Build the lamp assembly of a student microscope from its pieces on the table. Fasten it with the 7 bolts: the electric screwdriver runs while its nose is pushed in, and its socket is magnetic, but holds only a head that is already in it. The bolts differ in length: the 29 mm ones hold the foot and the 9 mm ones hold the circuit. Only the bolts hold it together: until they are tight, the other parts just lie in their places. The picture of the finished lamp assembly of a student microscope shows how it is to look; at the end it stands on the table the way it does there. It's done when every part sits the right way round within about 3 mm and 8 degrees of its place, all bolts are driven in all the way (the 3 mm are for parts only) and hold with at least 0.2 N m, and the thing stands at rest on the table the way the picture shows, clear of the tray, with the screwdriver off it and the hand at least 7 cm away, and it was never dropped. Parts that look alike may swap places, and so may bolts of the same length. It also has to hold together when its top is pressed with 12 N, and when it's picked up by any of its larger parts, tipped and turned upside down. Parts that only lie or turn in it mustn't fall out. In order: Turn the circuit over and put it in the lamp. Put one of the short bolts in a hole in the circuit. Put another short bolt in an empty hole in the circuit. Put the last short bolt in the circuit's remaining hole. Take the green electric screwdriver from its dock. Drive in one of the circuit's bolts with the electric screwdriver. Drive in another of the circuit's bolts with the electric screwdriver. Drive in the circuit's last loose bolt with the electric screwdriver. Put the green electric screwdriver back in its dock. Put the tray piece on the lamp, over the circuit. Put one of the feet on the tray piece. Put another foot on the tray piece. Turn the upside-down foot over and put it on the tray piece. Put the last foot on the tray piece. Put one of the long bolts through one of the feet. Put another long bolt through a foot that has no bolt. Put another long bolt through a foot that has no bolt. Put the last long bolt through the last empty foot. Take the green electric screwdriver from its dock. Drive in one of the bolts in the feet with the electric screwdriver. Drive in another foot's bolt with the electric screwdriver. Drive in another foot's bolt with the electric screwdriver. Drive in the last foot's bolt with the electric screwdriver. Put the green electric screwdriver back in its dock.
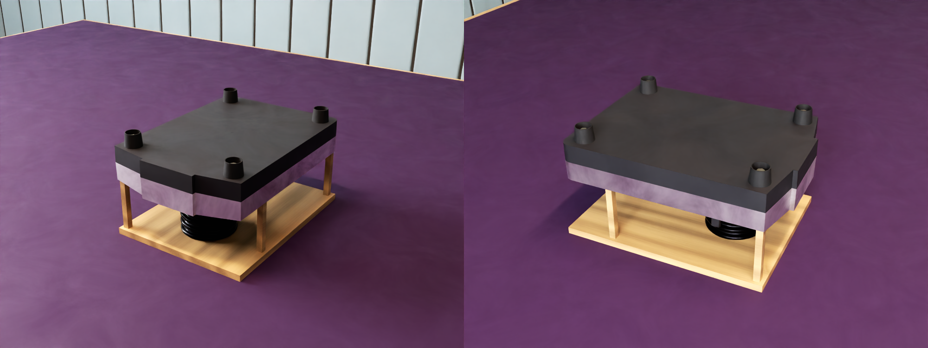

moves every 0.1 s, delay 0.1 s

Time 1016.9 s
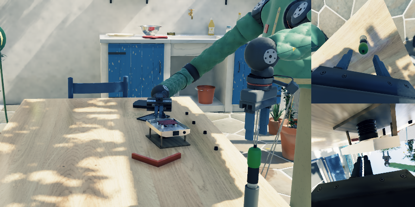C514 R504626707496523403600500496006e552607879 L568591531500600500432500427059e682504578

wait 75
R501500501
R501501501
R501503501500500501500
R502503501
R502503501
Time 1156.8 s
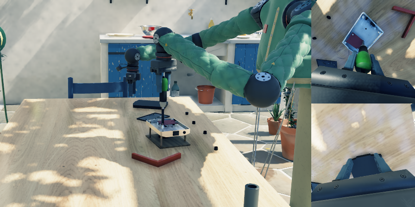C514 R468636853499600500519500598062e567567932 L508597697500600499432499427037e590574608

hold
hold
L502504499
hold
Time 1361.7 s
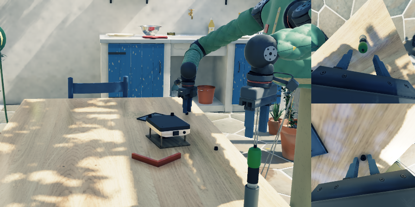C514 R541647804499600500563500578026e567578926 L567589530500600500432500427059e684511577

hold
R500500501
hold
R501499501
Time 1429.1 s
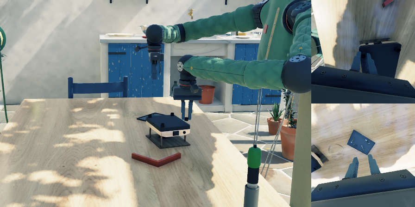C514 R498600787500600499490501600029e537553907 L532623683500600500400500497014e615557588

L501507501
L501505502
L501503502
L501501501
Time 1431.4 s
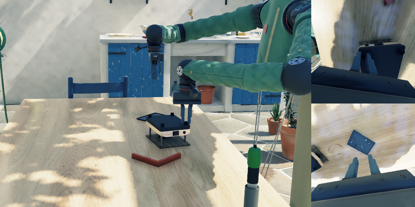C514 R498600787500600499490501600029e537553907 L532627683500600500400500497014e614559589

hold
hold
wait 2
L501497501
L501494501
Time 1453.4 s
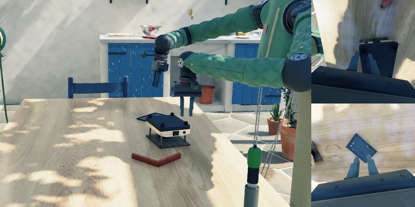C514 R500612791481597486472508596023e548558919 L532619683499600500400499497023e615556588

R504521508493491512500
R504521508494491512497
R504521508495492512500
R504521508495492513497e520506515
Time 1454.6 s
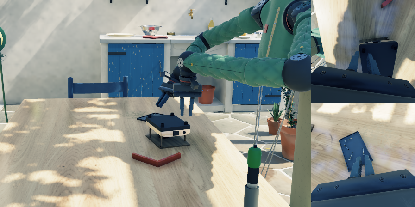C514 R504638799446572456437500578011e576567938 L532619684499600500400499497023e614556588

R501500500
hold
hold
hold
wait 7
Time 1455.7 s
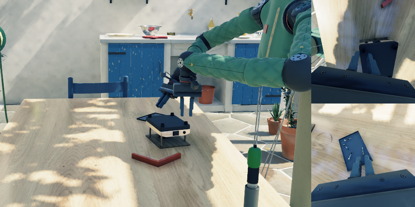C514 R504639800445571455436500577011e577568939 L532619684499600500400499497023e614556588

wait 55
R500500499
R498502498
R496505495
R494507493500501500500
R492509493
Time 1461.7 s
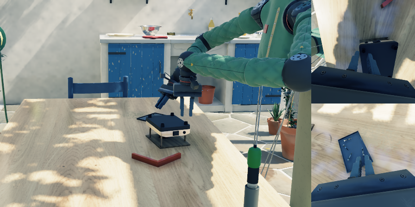C514 R503640798445571455436500577011e576569937 L532619684499600500400499497023e614556588

R491510493e488508488
R493508494
R494507495
R497505496
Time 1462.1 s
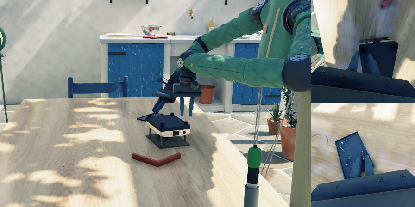C514 R499645796445571455437500578011e573573934 L532619684499600500400499497023e614557588

R498503497
R499501499
R500500500
hold
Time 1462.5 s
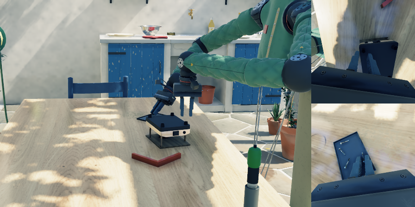C514 R498647794445571455437500578011e572574932 L532619684499600500400499497023e614557588

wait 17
R500500500500501500489
hold
hold
hold
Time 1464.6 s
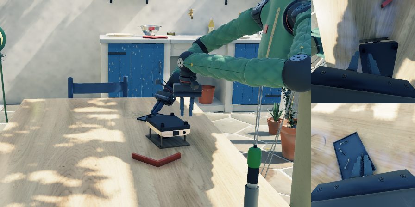C514 R498647794445571456438500578006e572575932 L532619684499600500400499497023e614557588

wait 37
R501500501
hold
hold
L501498499
R501498501 L502496495
R501496501 L504493489
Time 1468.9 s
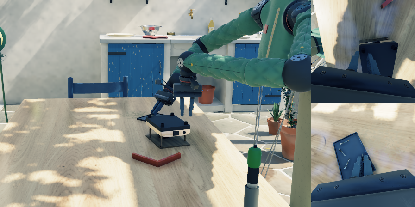C514 R498647794445570456438500578006e572575932 L532619683499600500400499497023e615557588

R501492500 L507489480e513487493
R502489500501500500500 L509484471
R502486498502499500500 L511481463
R503486494504499500500 L513481459500500500536
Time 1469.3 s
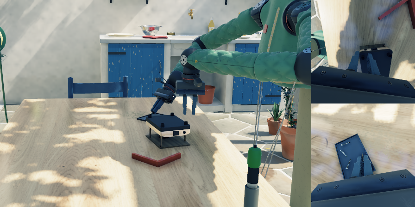C514 R498644794445571456438500578006e571573932 L535614673499600500400499497023e622551584

R504485489507498500500 L513481456
R505486485510497499500 L512483456
R506487480513497498500 L511483455
R507487476515497498500e463498466 L512483454
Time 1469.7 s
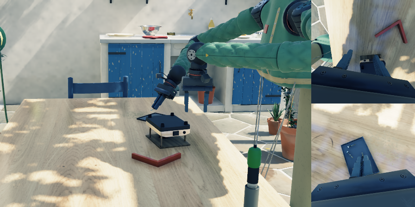C514 R499638788447577463435491575006e566572929 L539606653499600500400499497059e638541578

R507487475516496498500 L513485455
R508487475516496497500 L513485454
R509488476516496497500 L513486455
R509489476515495497500 L513487456
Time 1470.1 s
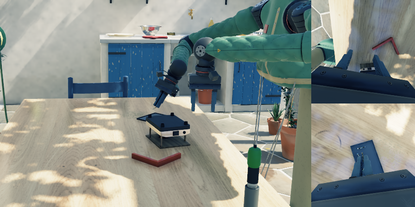C514 R502633777452585480430477568006e550571914 L544600632499600500400499497059e655531575

R508489476515495496500 L513488455
R508489476515495495500e467492452 L513488455
R508490476515495495500 L513489455
R508490476515495495500 L514490455
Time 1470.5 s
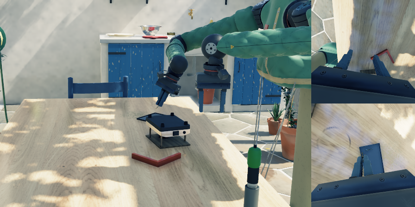C514 R505629766459591496423468555006e536569896 L549596612499600500400499497059e668523575

R509491477515495495500 L514490456
R509491476514495494500 L513490456
R509491476514495493500 L513490454
R508491477513495493500e482488450 L512491456
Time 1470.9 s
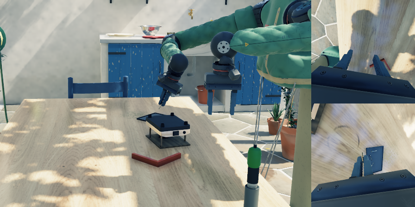C514 R508625755468594514416465541006e524566876 L554592591500600500400500497059e678517576

R509491476513495492500e479473447 L513492455e506500501
R509491476513495492500e478461445 L513493456
R509491476513495492500e481457443 L513494456
R509492476512495492500e485457443 L513497457499500499500
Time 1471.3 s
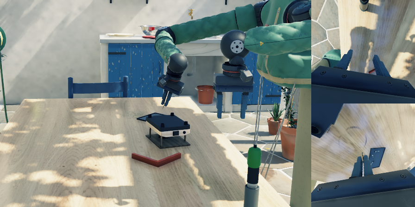C514 R511622744477592531409468528006e515554854 L558590570500600500400500497059e684514577

R509492475512495491500e489457440 L513497455
R509493476512495490500e494461440 L513497456
R509492476511495489500e499462440 L513498456
R510494477511496489500e503467441 L513500457
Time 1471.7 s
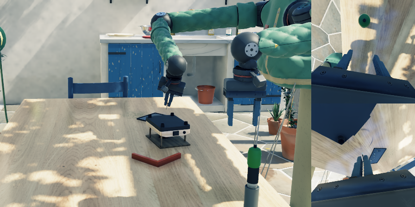C514 R515620732487588546404478515006e509535830 L563590550501600500400501497059e686514577

R509494476511496489500e507470439 L512499460
R509495476511496489500e509483443 L511501467e489509497
R507494479509496491500e510489451 L507499478
R507497483507496492500e511494457 L504500487
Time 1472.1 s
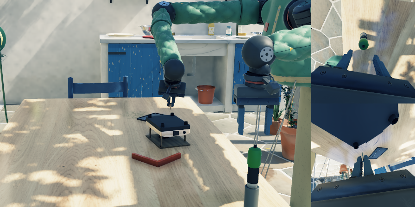C514 R518618721499580560400494507006e511521807 L567591533501600500400501497059e685512577

R504494488505498495500 L502496495e490502498
R504497494503499497500
R502498499501499499500
R501500501
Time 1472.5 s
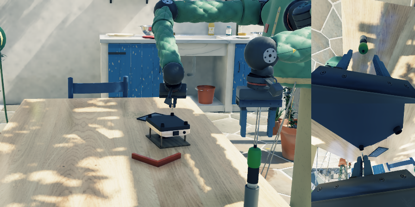C514 R519617716503576565400501503006e513518795 L568591530501600500400501497059e685513577

hold
hold
hold
hold
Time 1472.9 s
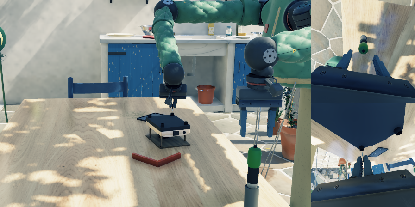C514 R519617716502576565400501503006e513518795 L568591530501600500400501497059e685514577

hold
hold
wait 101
R501500501
R501501501
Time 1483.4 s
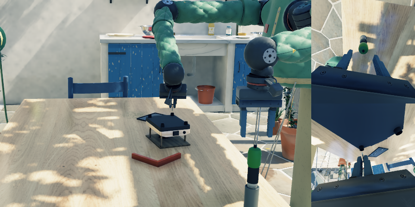C514 R519617716502576565400501503006e513518795 L568591531501600500400501497059e685514577

R501503502
R501505502499500499500
R500506501
R500505501499499500500
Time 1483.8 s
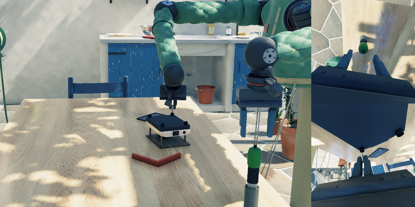C514 R519619716503576565400501503006e513520795 L568591530501600500400501497059e685514577

R501503501
R502502501
hold
R501500502
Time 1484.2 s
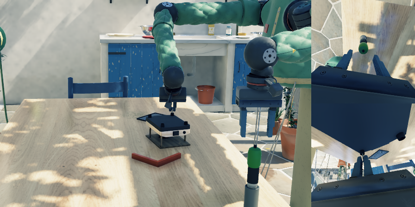C514 R519621716502577564400501502006e513521795 L568591531501600500400501497059e685514577

hold
hold
hold
hold
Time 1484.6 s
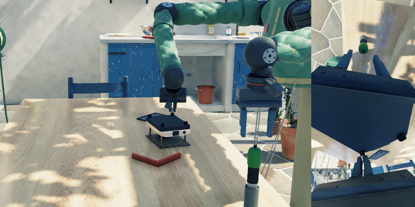C514 R519622716502577564400501502006e513521795 L568591531501600500400501497059e685514577

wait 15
R500500501
R501501501
R501502501
R501502501
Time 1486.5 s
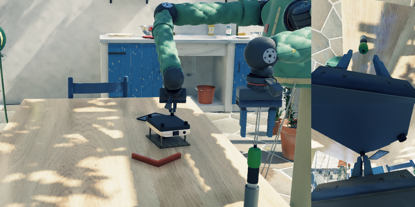C514 R519622716502577564400501502006e513522795 L568591531501600500400501497059e685514577

hold
hold
R501499502
hold
hold
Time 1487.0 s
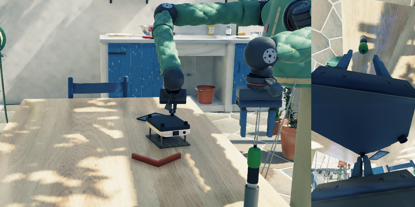C514 R519623716502577564400501502006e513522795 L568591531501600500400501497059e685514577

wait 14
R501499501
R501500501
R501501501
hold
R501500501
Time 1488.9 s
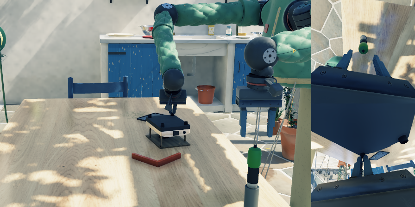C514 R519624716502577564400501502006e513523794 L568591531501600500400501497059e685514577

R501500502
R501500502
R501499501500500500514
R501499501500500500507
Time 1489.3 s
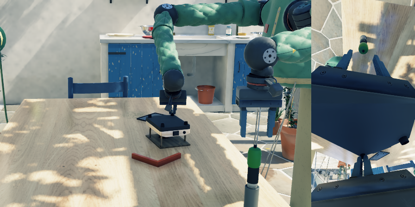C514 R519624716502577564400501502006e513523795 L568591531501600500400501497059e685514577

hold
hold
hold
R501497501
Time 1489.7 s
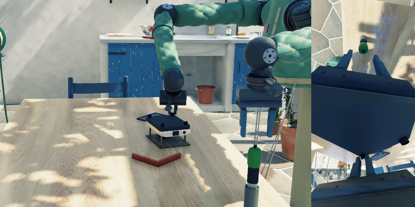C514 R519624716502577564400502502013e514523794 L568591531501600500400501497059e685514577

R501495500
R500491499
R501487498
R501484497
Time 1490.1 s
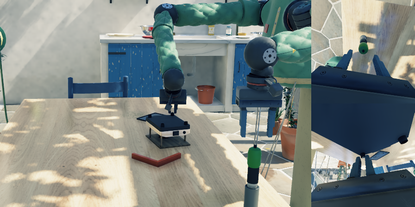C514 R519623716502577564400501502013e513523794 L568591531501600500400501497059e685514577

R501484497e503494491
R501487498 Le490505498
R500491499e503499492
R501496501
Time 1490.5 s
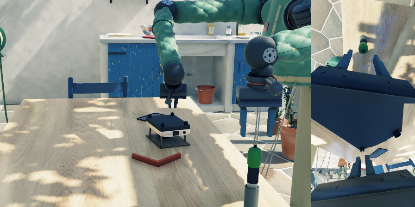C514 R519617714502577564400501502013e514519794 L568590530500600500400500497059e685512577

hold
hold
hold
hold
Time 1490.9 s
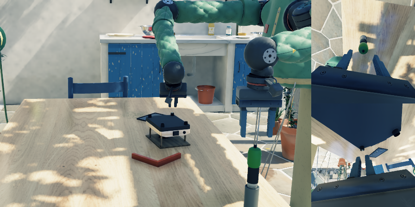C514 R519616714502577564400502502013e514518794 L568591531501600500400501497059e685513577

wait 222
R500497503500499500500
R498496507500497500500
R496495513499494500500
R493494519499491500503
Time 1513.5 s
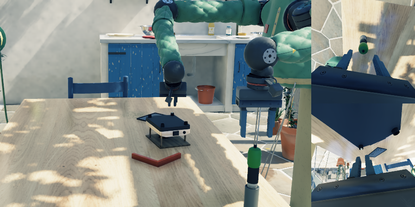C514 R518615716500577564400502499013e513517795 L568591530501600500400501497059e685513577

R491495525499488501500
R490497530499486501497e497488515
R490500531500485501500 Le490506498
R489503530500485501500
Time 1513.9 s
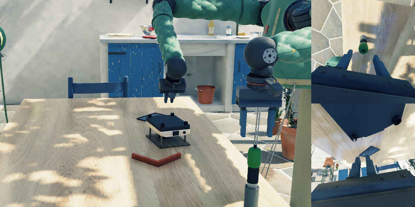C514 R514614727487577562402500480011e512511804 L568591531501600500400501497059e685514577

R488506530500485501500
R489511531500485500500
R488511531501484501500
R488513531501485502500
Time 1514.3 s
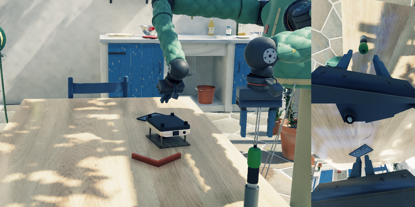C514 R510618740473577558409500457011e510507814 L568591531501600500400501497059e685513577

R488516531502485502500
R489518530503485502500e499500509
R489521529502485502500
R489524529502485502500e498512513
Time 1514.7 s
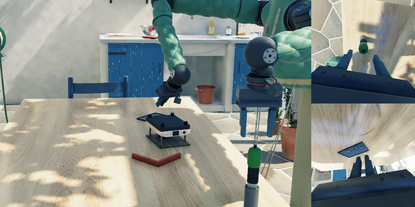C514 R504626754457574552422499437011e510506822 L568591531501600500400501497059e685514577

R491525526502487502500e496529523
R493522522502489501500e496540530
R494517517502492501500e498532522 Le491505498
R497512512501495501500
